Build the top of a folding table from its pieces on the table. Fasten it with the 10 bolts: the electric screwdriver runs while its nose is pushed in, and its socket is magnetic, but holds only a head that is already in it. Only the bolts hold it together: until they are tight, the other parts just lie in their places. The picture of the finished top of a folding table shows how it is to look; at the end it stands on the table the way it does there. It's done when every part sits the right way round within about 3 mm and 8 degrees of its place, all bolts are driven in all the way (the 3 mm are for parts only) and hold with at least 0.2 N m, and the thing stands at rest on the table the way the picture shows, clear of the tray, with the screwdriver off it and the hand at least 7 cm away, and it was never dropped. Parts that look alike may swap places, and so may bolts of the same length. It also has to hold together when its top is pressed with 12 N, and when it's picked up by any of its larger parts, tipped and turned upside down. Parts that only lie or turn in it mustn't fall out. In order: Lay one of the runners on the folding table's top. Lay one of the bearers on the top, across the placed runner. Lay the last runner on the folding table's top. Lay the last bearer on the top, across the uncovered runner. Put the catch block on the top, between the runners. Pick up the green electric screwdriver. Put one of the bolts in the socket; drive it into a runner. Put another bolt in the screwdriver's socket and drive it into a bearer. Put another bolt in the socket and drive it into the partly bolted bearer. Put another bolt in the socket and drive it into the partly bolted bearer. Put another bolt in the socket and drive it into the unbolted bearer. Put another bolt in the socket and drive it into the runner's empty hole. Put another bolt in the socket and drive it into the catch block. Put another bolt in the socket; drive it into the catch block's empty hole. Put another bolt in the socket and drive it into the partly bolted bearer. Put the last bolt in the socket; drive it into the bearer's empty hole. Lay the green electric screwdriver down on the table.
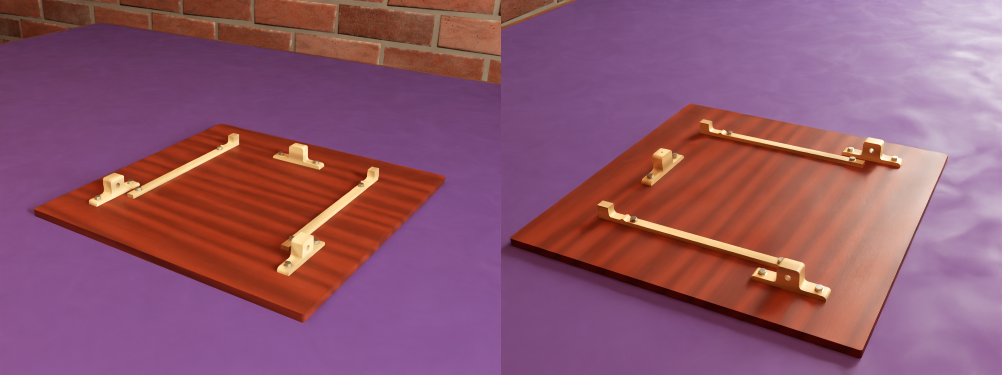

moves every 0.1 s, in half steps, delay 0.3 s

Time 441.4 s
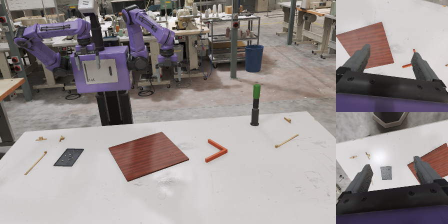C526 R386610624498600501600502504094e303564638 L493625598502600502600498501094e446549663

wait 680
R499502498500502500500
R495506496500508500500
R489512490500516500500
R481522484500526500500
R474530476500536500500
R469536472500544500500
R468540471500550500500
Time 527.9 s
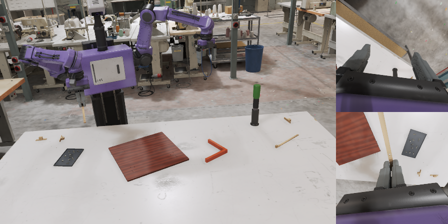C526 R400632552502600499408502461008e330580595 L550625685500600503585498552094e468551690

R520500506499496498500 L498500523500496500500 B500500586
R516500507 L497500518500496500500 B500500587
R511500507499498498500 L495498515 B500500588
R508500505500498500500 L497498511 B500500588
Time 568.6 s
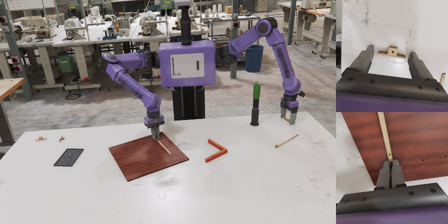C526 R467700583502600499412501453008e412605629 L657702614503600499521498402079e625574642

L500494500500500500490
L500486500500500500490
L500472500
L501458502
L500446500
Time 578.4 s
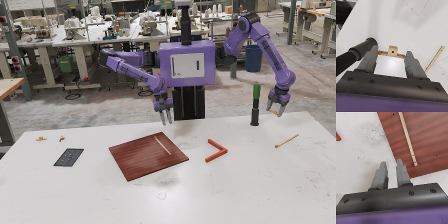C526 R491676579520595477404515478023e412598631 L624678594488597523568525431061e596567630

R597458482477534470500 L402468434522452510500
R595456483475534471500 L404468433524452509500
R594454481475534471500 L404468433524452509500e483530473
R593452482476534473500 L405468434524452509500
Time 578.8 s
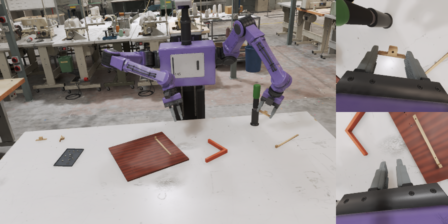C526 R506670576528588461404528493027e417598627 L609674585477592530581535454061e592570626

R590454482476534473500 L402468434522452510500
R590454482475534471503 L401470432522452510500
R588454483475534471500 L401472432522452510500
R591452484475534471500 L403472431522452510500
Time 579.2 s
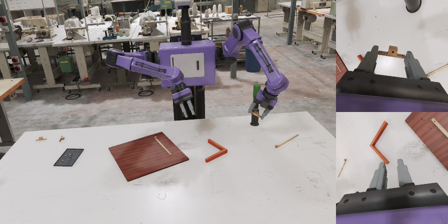C526 R521663573532577444409541506027e426597622 L593669574465587534588543481061e589575621

R589452485476534473496 L403472431522452510500
R589454485476534473500 L404472433521452508500
R585456485476532473500 L404470433521452508500
R579466479480528475500 L407470438521454508500
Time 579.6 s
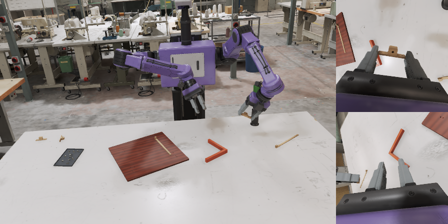C526 R533657570531566431417554514028e438596617 L580665565454582535588547505061e589580618

R567480468483524480500 L415472442520458509500e484532482
R556498454486516485500 L428478453516464507500
R541514444492510491500 L446484463512474504500
R528524443 L461490475509482504500
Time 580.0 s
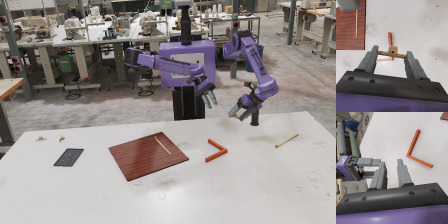C526 R547651567527553419429567520026e453596614 L565660555443576531582548532061e587586614

R517524452
R511520465
R503514479
R501506490
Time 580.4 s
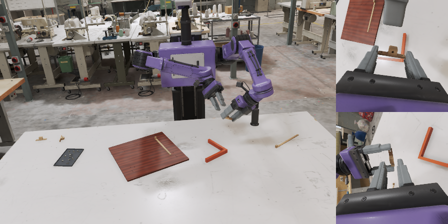C526 R554653559524548416434572522026e460601613 L556658549437572528575547547061e586588613

L500500500
hold
hold
hold
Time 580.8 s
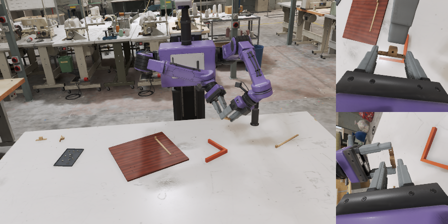C526 R555655555524548415434572521026e461602612 L555658549436572528574547548061e586589613

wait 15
R502504496
R504510488
R506516480500502500500
R507518474
R507518474
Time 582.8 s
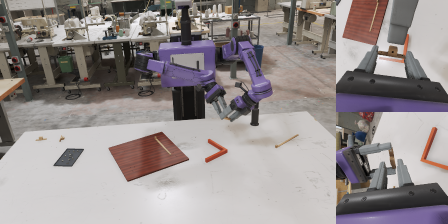C526 R555655555524548416434572521026e461603612 L555658549436572528574547548061e586589613

R507516477
R506512482
hold
hold
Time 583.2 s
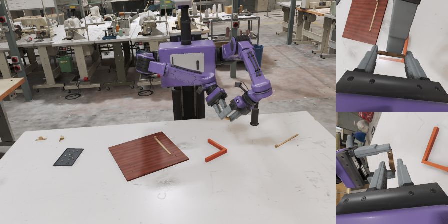C526 R556658551524548415434572522026e463606612 L555658549436572528574547548061e586589613

hold
R500500500499500498474
hold
hold
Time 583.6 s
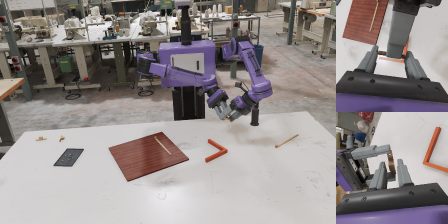C526 R557659550524548415434572522026e464607612 L555658549436572528574547548061e586589613

R498498501500500500500
hold
hold
R500500500 L500500500500500500521
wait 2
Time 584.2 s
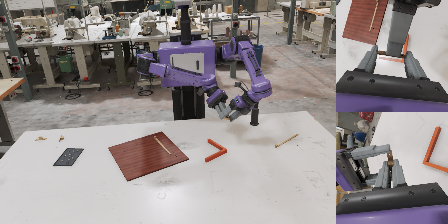C526 R556659550524547415434572522011e464607612 L555658549436572528574547548062e585589613

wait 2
L508492497
L517480494
L530466488
L540452485
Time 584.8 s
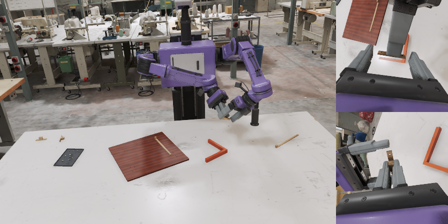C526 R557659550524547415434572522011e464607612 L555658549436572528574547548082e586589613

L543452485
L539458487
L527472490
L516484495
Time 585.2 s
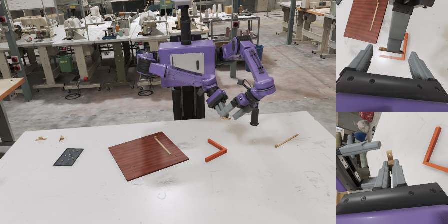C526 R557659550524547415434572522011e464607612 L561651547436572527574547548082e589589613

hold
hold
L500498500
hold
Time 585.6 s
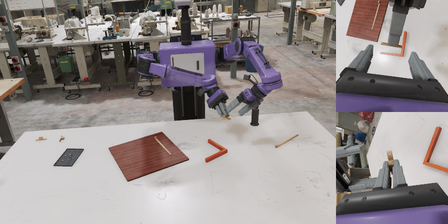C526 R557659550524547415434572522011e464607612 L564648546436572527574547548082e591591613

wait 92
R499498503
R493496511499500498500 L496496500501496502500
R484494524495502496500 L489490502504494507500
R470490542490504495500 L480480503510490513500
R460486560486506492500 L473470505514486519500
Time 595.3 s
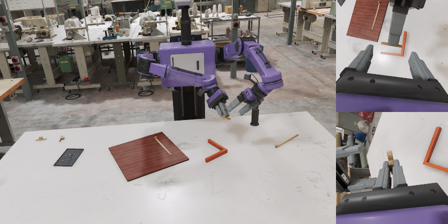C526 R556659550524547415434572522011e464607612 L564648545436572527574547548082e591591613

R446482576482506490500 L466462507519482523500
R437482588479508489500 L460456508521478527500
R430480595476508489500e469448515 L458452508524476527500
R427478599475510487500 L457450506525476529500
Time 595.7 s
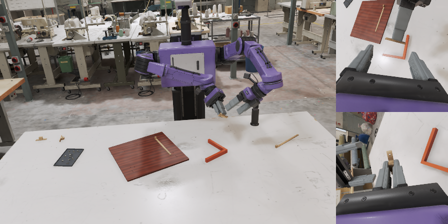C526 R552657556524542412437575519011e459603612 L561645546430566527568549555082e593590613

R427478599475510487500 L459452506525476529500
R430476595478510488500 L461454505523476530500
R435480585479508489500 L465456505521478527500
R445482574482508490500 L470462505519482523500
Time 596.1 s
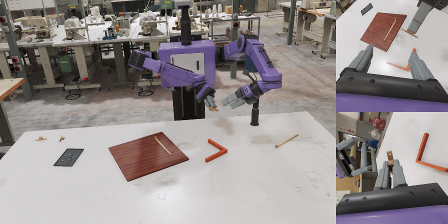C526 R541654572523528407444582511011e454595614 L554637547417550525551550570082e596587615

R456488558486506492500e511476510 L477472505513486518500e504486510
R470492542490506495500 L485482502510490513500
R481494526e503500501 L491490501
hold
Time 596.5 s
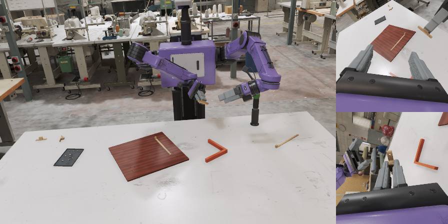C526 R532651584521518404449586505011e455588617 L549631547409537520537548579082e598584617

hold
L500498500501500502500
R500500500
L500500500
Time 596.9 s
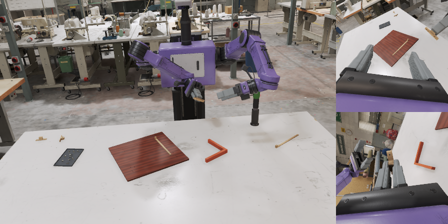C526 R529650588519515403450587503011e455588617 L548629548407533518533547582082e598583617

hold
hold
hold
hold
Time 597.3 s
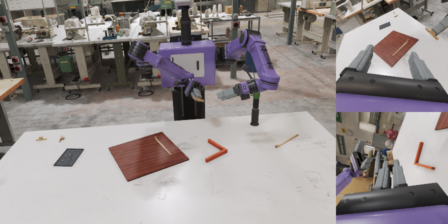C526 R529650588519514403450587503011e455588617 L548629548407532519532547582082e598584617

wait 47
R498502497502500499500 L503502501499502498503
R493504485505504497500 L508506502496506498500
R486510466509512492500 L519516505490512495495
R478518445515520486500 L531526504483520492500
R472526428520526483500 L541536505478526488496
R467532417525530480500 L550542504475532487500
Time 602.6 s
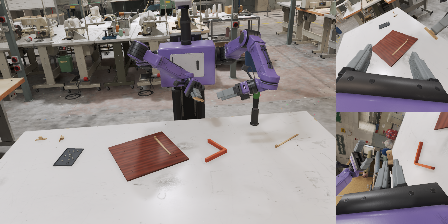C526 R529650587518516403451587505011e453590617 L548630548408533520534547581084e598585617

R466534411528532478500 L554546507472536485496
R464534407529534475500 L555548508472538485500
R464532407529534475500e467554492 L557550509469538484497
R461532411529536475500 L560550510469538484500
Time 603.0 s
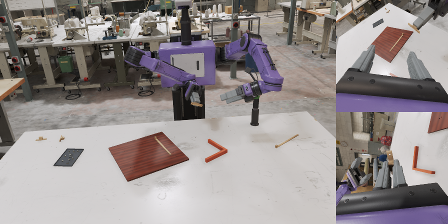C526 R525654576507525403461590520011e447598614 L555635549413541528547554570070e599591614

R462532416529536475500 L562550509469538484496
R461532423529536475500 L561550507471538483500
R462534427529534475500 L558550506471538483496
R463534433529534475500 L558550506471538483500
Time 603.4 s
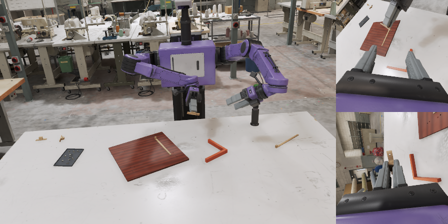C526 R520659561493540408478589540011e443606613 L564643550424553537564559549063e599597612

R464534438529534475500 L558550506471538483497
R465532444529536475500 L560550505471538483500
R465532451529536475500 L560550502471538483496
R466532457529536475500 L560550502469538484500
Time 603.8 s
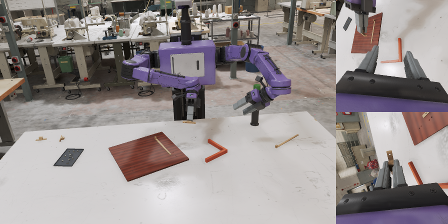C526 R514664550483555418499583556011e441613613 L573651551437565542577559525056e598600610

R466534465529534475500 L562548501469538484496
R468534471529534475500 L559548501468538482500e482480502
R469532477529536475500 L561548500470538481496
R472532482529536475500 L561548500470538481500
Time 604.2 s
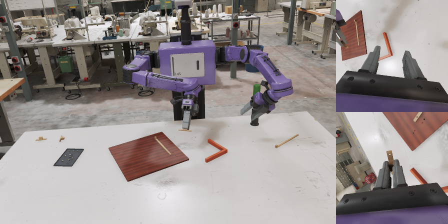C526 R508670541476572435524570568011e443619612 L584660551453578541585553496048e597600610

R473530486529536475500 L563546499471538483497
R474532493529536475500 L563546496469540484500
R477532498527534476500 L563546496469540484496
R479532504527534476500 L563544496468540482500
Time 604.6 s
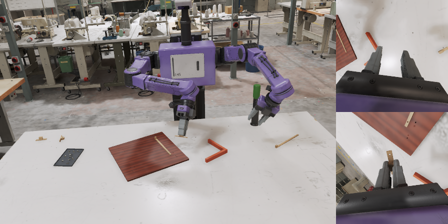C526 R504675538476584452546554571011e445623612 L594667551468588535586543471041e594597611

R479532511529534475500 L562544497470538481496
R479532515529536475500 L561544495470538481500
R481532519529536475500 L559544496468538482497
R483530522529536475500 L559546496468538482500e484472508
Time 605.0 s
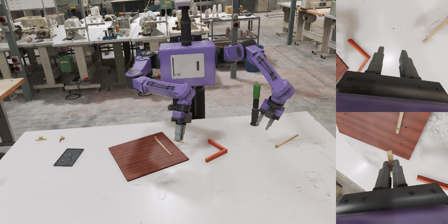C526 R501679537479592467563538568011e446626612 L602674551481594527581531450033e593593612

R483532522529534475500 L558546499471538483497
R485534521527532479500 L556550498473536484500
R486542518523528481500 L547554497477530486500
R491552512518520487500 L533564496482522490500
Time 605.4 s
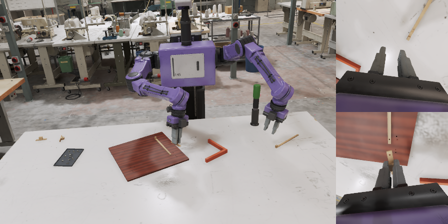C526 R498684540488598486579518559011e446629612 L612681550493599513571514431027e591589613

R493560507511512491500 L521566496487514494500
R498556504 L511560498
R499544503 L504548500496504498500
R501526502
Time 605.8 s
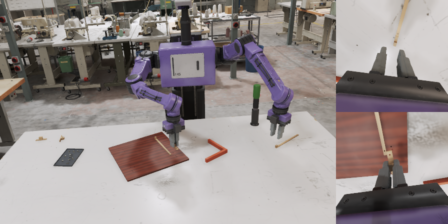C526 R496690542496600499588504548011e447633613 L619690549501600502559501420027e591590613

L500514500
hold
R500500500
hold
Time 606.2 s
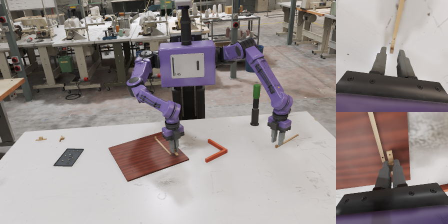C526 R496697543498600500588502547011e447636613 L620697549503600500557498418027e592593612

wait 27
R500502500 L501504502
R500508500500502500500 L501514502
R499512498 L501522502
R499514498 L501526502
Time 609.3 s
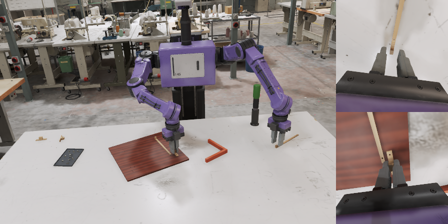C526 R496697542498600500588502547011e447636613 L620697549503600500557498418027e592594611

L501520502
R500506500 L500512500
hold
hold
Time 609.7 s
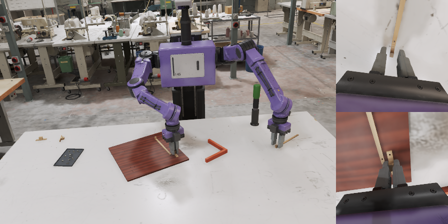C526 R496699542498600501589502546011e448637613 L620701549503600500557498418027e592596611

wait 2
L501500502500500500473
hold
L500500500
hold
